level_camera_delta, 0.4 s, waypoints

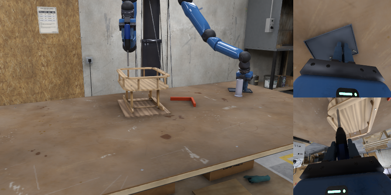R -106 52 1423, 2 79 -62, 100 -1 3, 36. L 660 388 1646, 17 97 20, 77 0 -64, 9. Base. Camera 406, 0 26 96, 100 0 0

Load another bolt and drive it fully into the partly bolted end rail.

R500503501500500500464 L500501501500500500491 B500500501
